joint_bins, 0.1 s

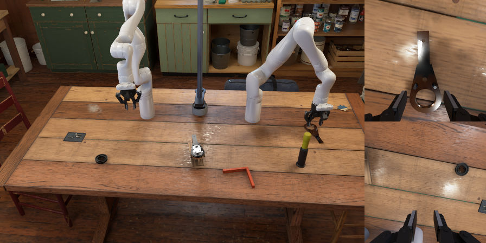R joints 34 1 35 110 -1 69 13, 368 -334 1048, 0 0 -100, 18 -98 0, 29. L joints -48 33 34 123 -34 33 95, 166 673 822, 0 0 -100, 20 -98 0, 62. Camera 1814 137 2060, -79 -11 -60, -11 99 -4

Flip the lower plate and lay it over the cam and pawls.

127 128 128 128 128 129 129 88 126 130 127 128 127 128 129 184
